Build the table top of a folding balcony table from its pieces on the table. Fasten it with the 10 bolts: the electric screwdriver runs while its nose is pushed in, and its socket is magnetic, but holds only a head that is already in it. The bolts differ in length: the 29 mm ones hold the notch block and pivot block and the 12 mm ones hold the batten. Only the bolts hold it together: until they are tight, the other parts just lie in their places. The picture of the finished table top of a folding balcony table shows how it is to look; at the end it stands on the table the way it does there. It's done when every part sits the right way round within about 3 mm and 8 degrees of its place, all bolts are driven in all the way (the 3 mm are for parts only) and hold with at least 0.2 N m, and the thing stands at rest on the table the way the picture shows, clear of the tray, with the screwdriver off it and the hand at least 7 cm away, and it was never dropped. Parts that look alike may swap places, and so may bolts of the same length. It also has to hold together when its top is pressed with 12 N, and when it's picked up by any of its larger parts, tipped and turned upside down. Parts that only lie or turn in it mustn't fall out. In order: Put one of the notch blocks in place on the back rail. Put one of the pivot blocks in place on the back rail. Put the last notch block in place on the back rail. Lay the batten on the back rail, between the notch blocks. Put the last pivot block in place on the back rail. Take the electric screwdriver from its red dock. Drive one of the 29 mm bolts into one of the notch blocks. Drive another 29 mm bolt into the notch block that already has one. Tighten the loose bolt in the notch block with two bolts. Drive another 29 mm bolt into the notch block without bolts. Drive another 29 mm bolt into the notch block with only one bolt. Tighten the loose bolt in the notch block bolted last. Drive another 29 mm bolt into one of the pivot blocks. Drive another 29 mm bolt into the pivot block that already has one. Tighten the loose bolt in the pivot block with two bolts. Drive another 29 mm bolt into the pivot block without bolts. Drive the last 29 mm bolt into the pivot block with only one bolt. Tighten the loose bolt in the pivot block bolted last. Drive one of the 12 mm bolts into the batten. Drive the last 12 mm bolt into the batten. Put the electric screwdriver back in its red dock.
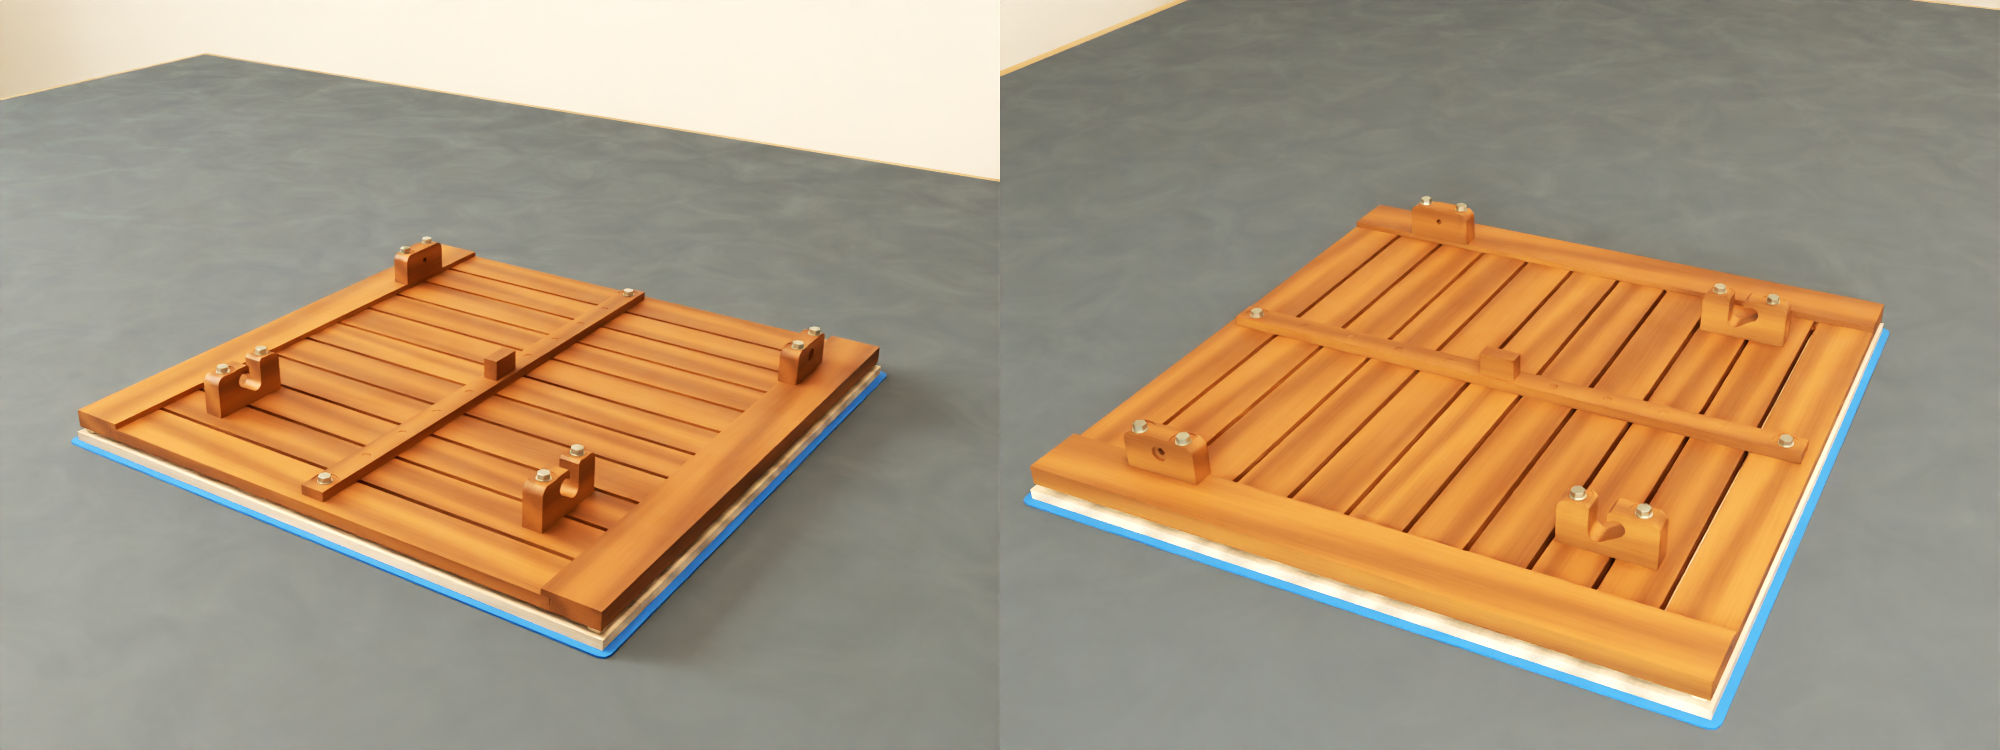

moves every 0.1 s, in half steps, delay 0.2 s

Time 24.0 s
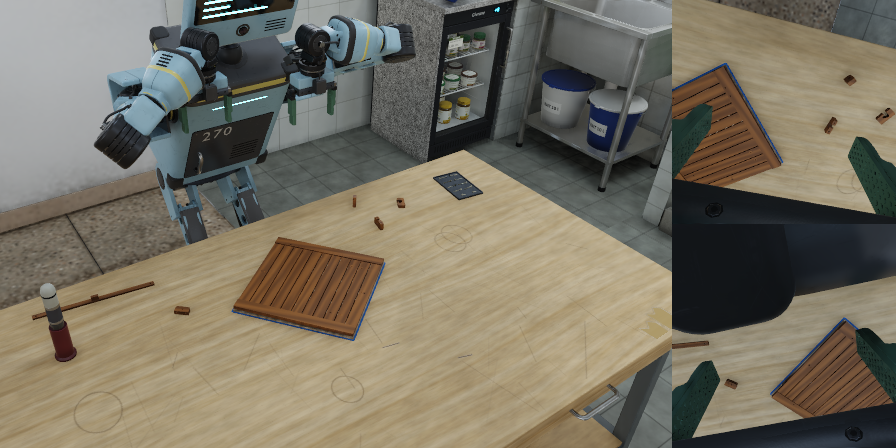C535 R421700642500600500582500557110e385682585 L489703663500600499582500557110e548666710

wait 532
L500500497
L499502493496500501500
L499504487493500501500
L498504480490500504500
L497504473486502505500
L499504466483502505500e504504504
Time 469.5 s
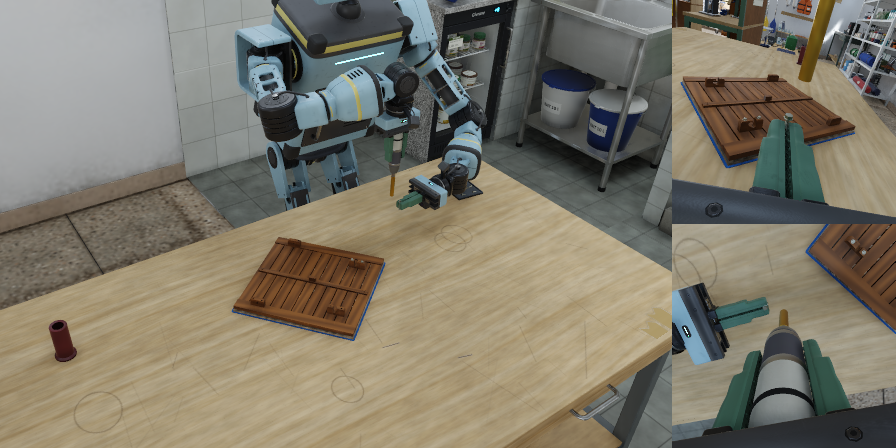C535 R546717636501600500418500443031e474678614 L549755636420506440440500580002e612740742

hold
hold
hold
hold
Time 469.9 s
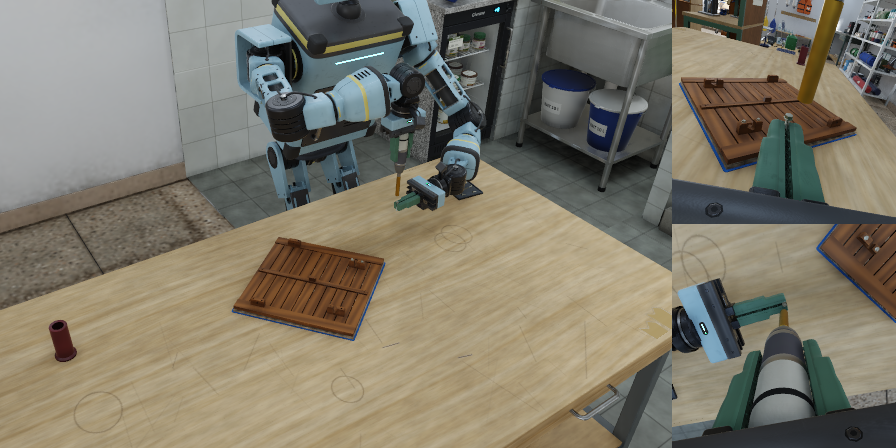C535 R548718638501600500418500443031e476678614 L548755636420506440440500580002e612740742

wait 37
R500500500
R502502496
R503504495
R503506495
R502506496
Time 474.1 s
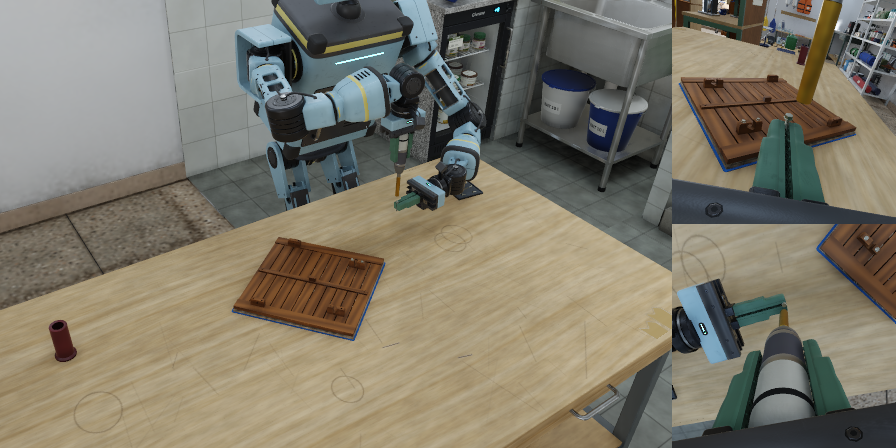C535 R549719637501600500418501443031e476679614 L548755636420506440440500580002e612740742

R500504494
R500504494 L500498500
R500506494
R502506496
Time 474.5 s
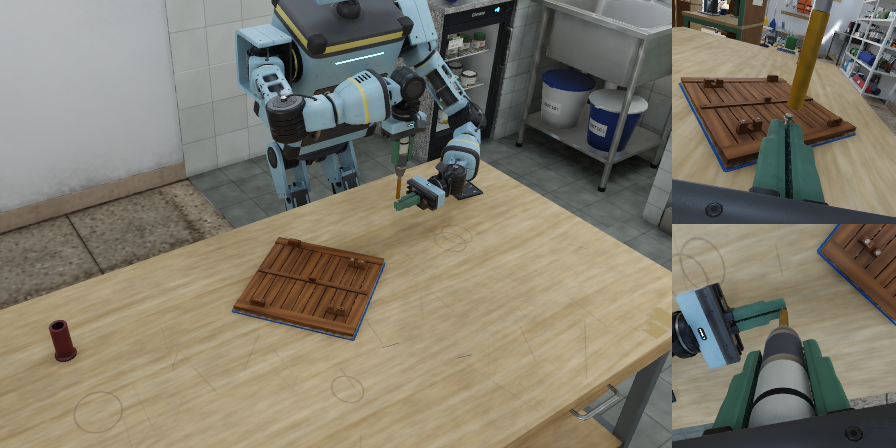C535 R549720636501600500418501443031e476679614 L548755636420506440440500580002e612740742

R503504497
R503502500
R500502503
hold
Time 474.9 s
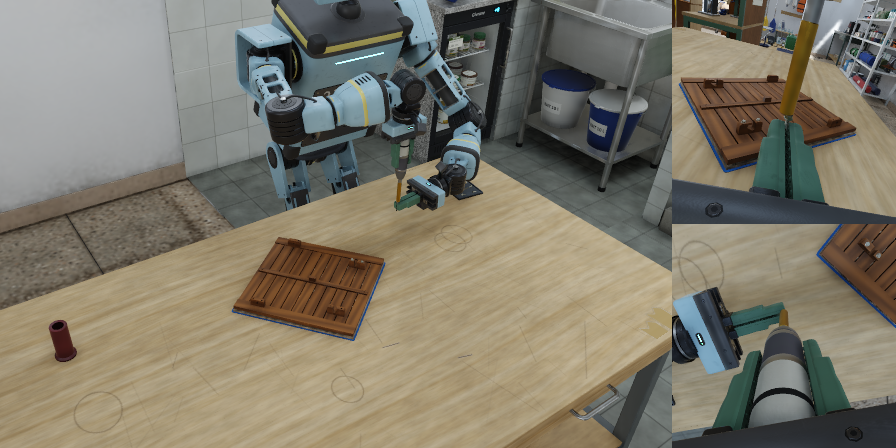C535 R549722636501600500418501443031e476680614 L548755636420506440440500580002e612740742

R498500504 L500500500
R498500504
R497500503
R497500500
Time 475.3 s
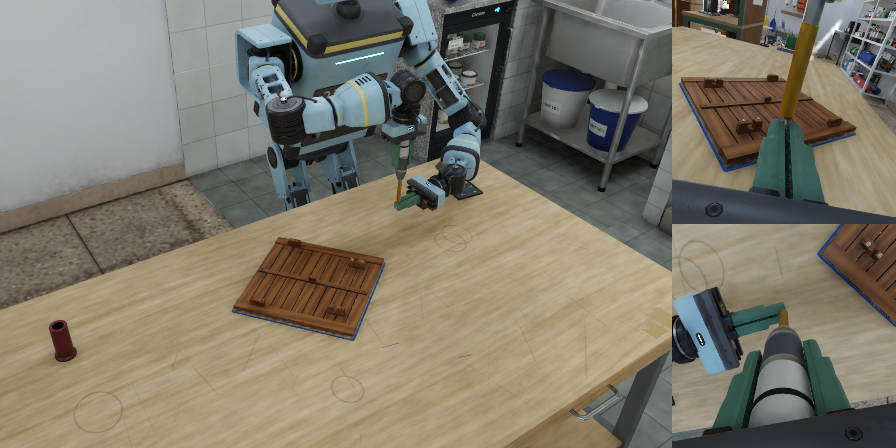C535 R549722636501600500418501443031e476680614 L548755636420506441440500580002e612740742

R497500497
R499500496
hold
R503500497
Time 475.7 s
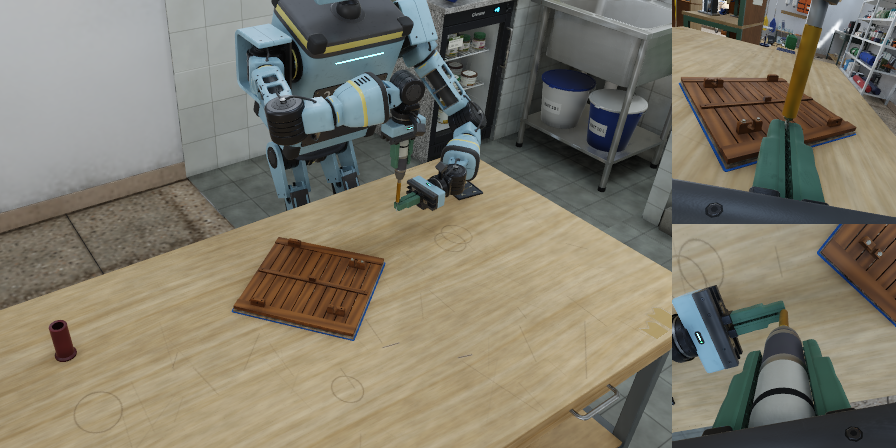C535 R549722636501600500418501443031e475680614 L548755636420507440440500580002e612740742

hold
R503500500
R503500503
R501500504
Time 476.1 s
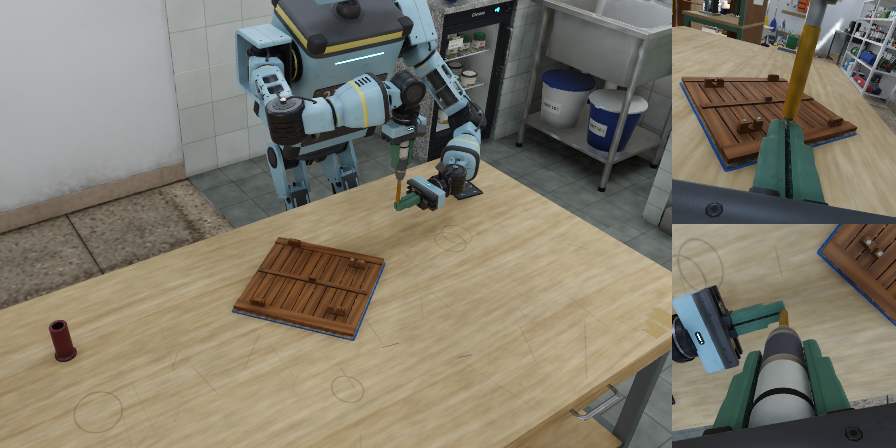C535 R549722636500600501418501443031e476680614 L549755636420507440440500580002e612740742

R498500504
R496500504
R496500501
R496500498
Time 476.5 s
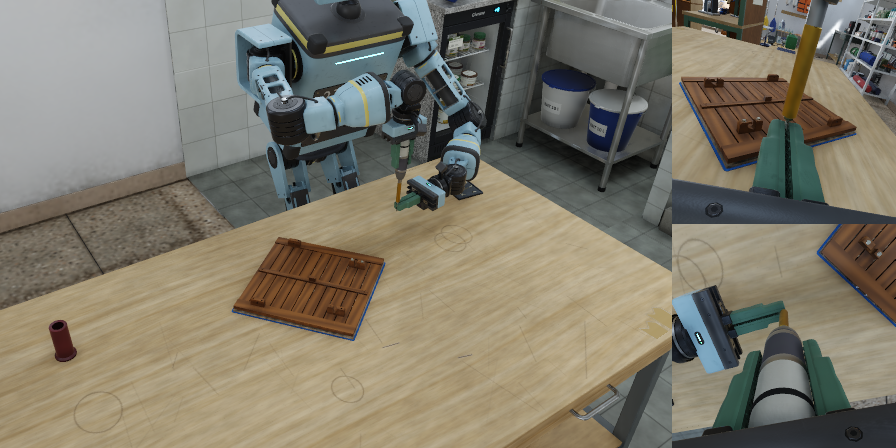C535 R549722637501600499418500443031e476680614 L548755636420506441440500580002e612740742

R499500496
R500502497
R501504501
R503506503
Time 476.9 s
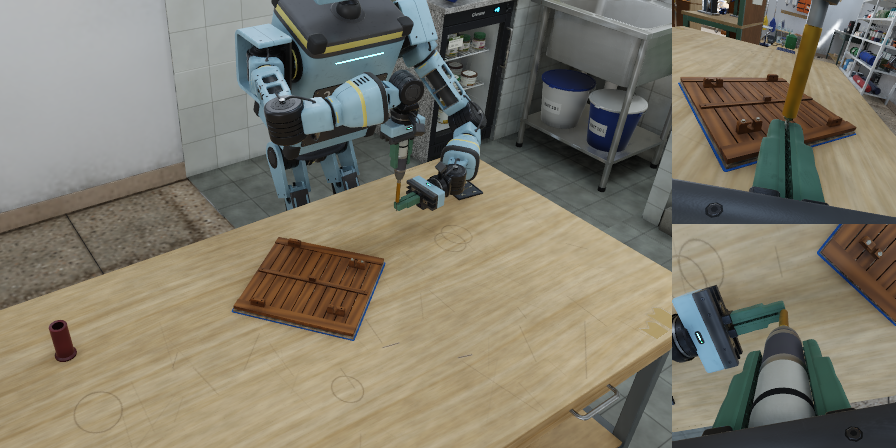C535 R549722636501600500418501443031e475681614 L548755636420507440440500580002e612740742

R503508503
R501510501
R501510501
R500510500
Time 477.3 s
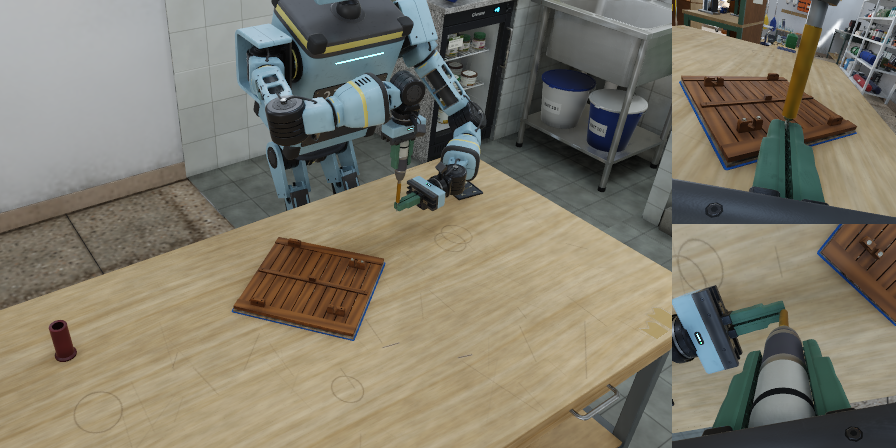C535 R549723636501600500418500443031e476681614 L549756636420507440440500580002e612740742

R499510501
hold
hold
hold
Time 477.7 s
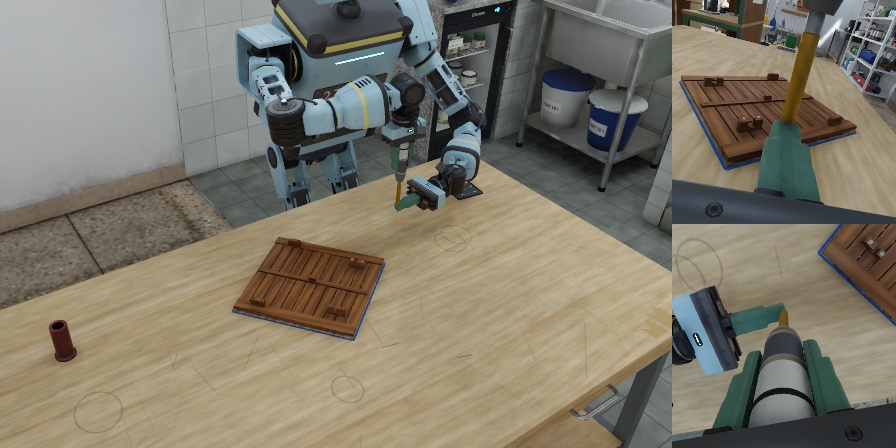C535 R549724637501600499418500443031e476681614 L548756636420507441440500580000e612740742

R501502501
R501500501
R500500500
hold
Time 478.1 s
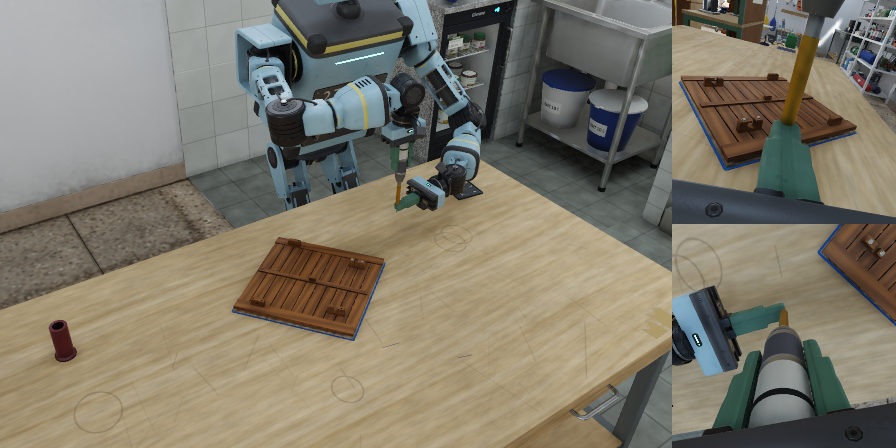C535 R549724637501600499418500443031e476681614 L548755636420507441440500580000e612740742

R500502500
hold
hold
hold
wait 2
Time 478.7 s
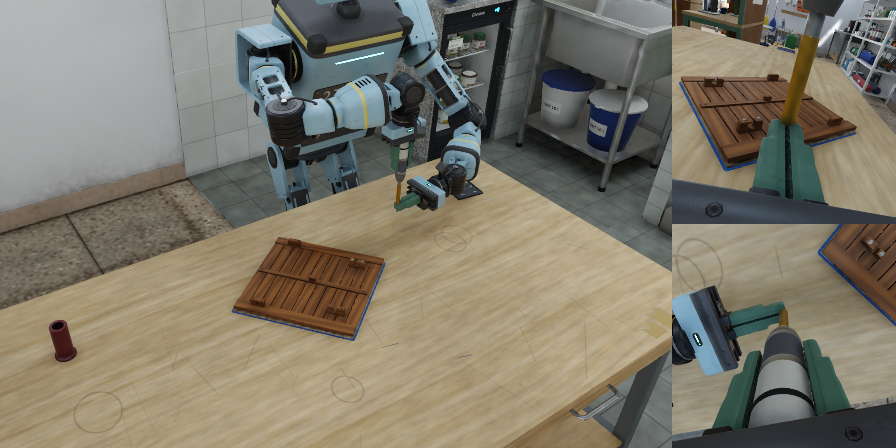C535 R549724636501600500418500443031e476681614 L548755636420507441440500580002e612740742

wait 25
L500498500500500500515
L500498500500500500510
hold
hold
L501502501
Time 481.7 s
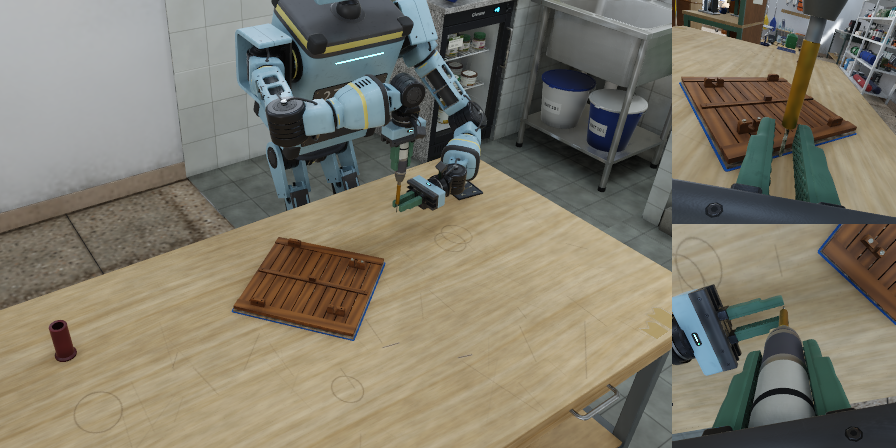C535 R549724637501600500418500443031e476682614 L548755636420507441440500580012e613739742

L510504505
L519504512
L535502525
L549498537503500500500
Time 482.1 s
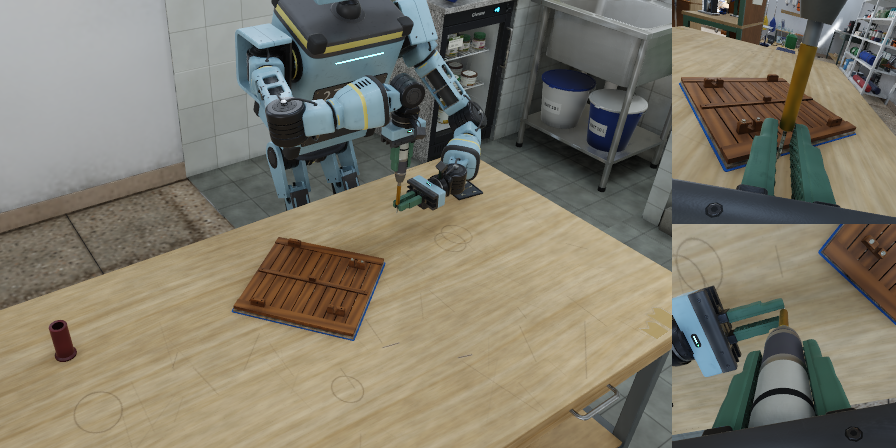C535 R549724637501600500418501443031e476682614 L550755637420507441440500580012e613739744

R497494497 L558500547514498504500
R492494488 L561504553528496507500
R483496469 L555512555549494510500
R472498450 L548514554564490512500
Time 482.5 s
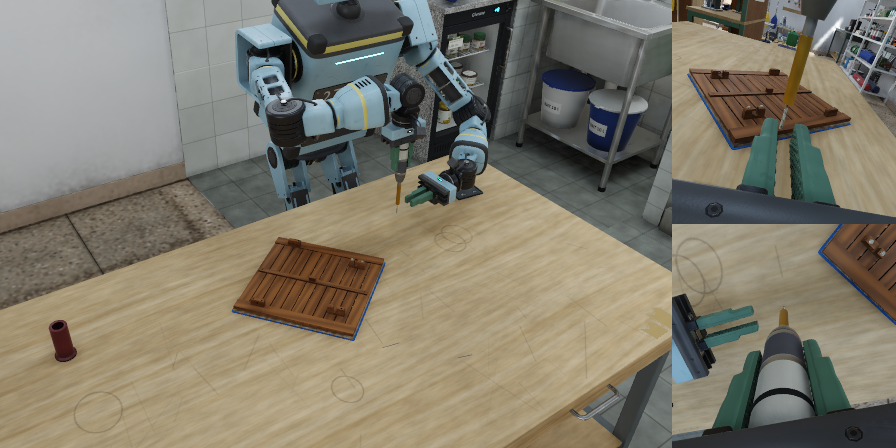C535 R548724635501600500418501443031e475681614 L562756647421511440439490579012e621735754

R457500431 L542516553573484513500e567406524
R448502421 L541516555579478513500
R445504412 L541516555579474513500
R447506405 L540520553577470511500
